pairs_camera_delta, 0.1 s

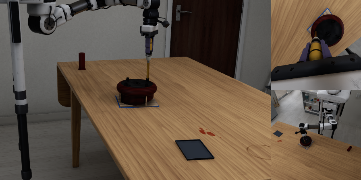R 66 -191 1807, -3 96 29, -37 26 -89, 29. Base. Camera 1347, 3 -96 -29

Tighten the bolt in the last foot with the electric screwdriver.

position x=+3 y=-1 z=+1 rotation rx=-0.9 ry=+7.7 rz=+3.1 grip=-13 | base forward=+0 left=+0 turn_left=+0.0
